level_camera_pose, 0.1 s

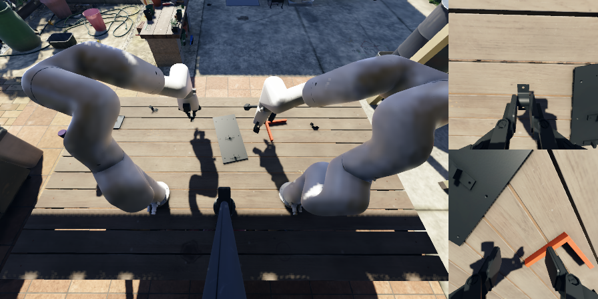R 192 696 505, 0 100 0, 57 0 82, 68. L -184 694 582, 0 100 0, 100 0 2, 19. Camera 788, 0 89 46, 100 0 0
R548674376500600500557500582068 L454674395500600500600500502019

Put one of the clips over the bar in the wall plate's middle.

R560674378500600500575500566068 L462673392500600500598500482000
